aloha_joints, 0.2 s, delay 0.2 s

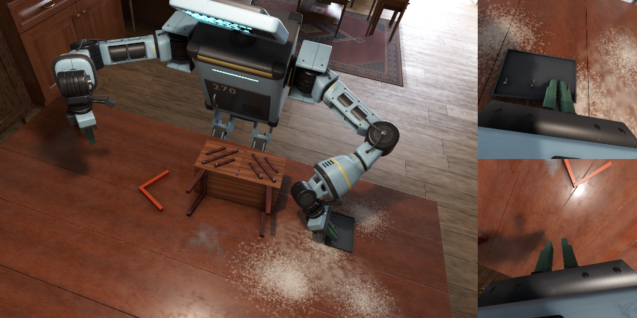R joints 111 57 -68 94 -92 107 -101, 524 -366 236, 0 0 -100, 67 74 -1, 18. L joints 105 60 -111 106 -135 96 143, 448 483 19, 5 70 -71, 100 -7 0, 6. Torso joints 398. Base. Camera 1159 258 1019, -67 -14 -73, -30 95 9
[1.835, 1.055, -1.931, 1.851, -2.350, 1.682, 2.489, 0.05, 1.943, 0.996, -1.194, 1.648, -1.608, 1.861, -1.766, 0.17, 0.398, 0.000, 0.000, 0.000]

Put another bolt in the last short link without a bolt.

[1.918, 1.117, -1.899, 1.940, -2.257, 1.701, 2.442, 0.00, 1.951, 0.996, -1.190, 1.649, -1.605, 1.867, -1.765, 0.17, 0.395, 0.000, 0.000, 0.000]
